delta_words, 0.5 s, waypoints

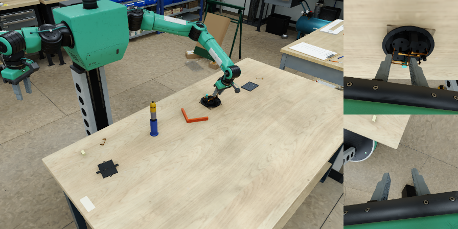R -578 552 897, -10 99 2, -24 -1 -97, 42. L 290 878 1436, -28 89 35, -84 -5 -54, 35. Base. Camera 960, 0 59 81, 100 0 0

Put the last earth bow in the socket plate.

R right 0 L down 9 tipaway 0 close 10 B500500500
